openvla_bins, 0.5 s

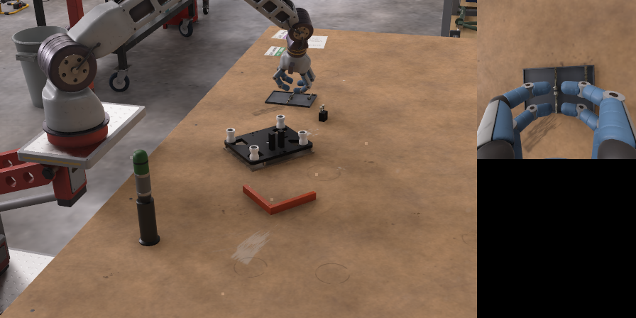R 174 -226 2323, -1 66 75, 93 28 -23, 13, tips 18 -15 131, 18 14 130, -18 14 130, -18 -14 130. Base. Camera 928, -4 -88 -46

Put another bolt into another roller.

128 139 138 123 131 129 27 128 128 128 128 128 128 128 128 128 128 128 128 128 128 128
